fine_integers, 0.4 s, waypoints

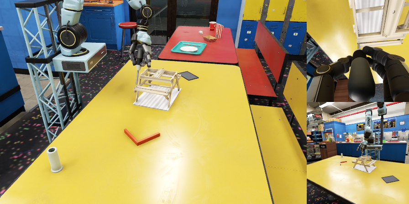R 451 -31 251, -11 -34 -93, 93 -38 3, 23, tips 0 -21 176, 30 20 177, 0 26 177, -30 95 176. Base. Camera 729 -1325 729, -13 86 -49, 99 14 -1
45086,-3088,25137,23977,16051,-4133,2346,0,-2071,17551,3034,1968,17715,0,2605,17750,-3034,9457,17600,0,0,0

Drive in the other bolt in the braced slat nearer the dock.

45085,-3071,25238,23983,16053,-4111,884,0,314,16462,3034,75,16934,0,336,16881,-3034,9464,17594,4,6,-2
